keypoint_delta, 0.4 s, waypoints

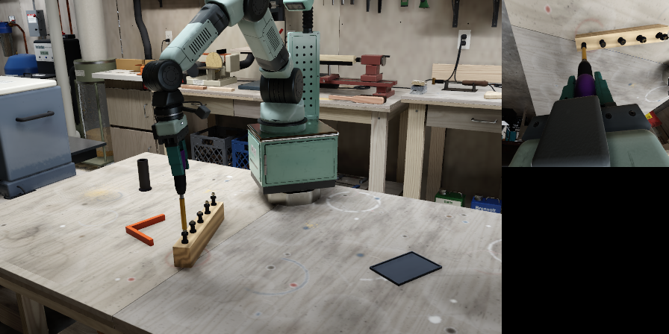R -184 368 1149, 11 99 -2, 15 0 99, 35. Camera 627, -1 31 95, 100 3 0

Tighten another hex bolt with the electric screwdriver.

R501505500502501534492501466
